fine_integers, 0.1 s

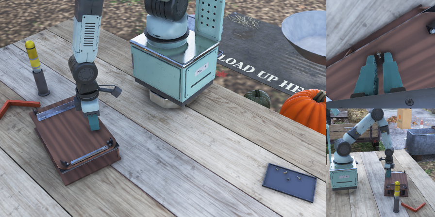R 380 -14 91, 0 0 -100, 57 82 0, 14. Camera 835 708 871, -56 -51 -66, -67 75 -1
38043,-1355,9134,-9415,-29920,9,1414

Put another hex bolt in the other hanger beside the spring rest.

38028,-1313,9116,-9478,-30120,126,1414
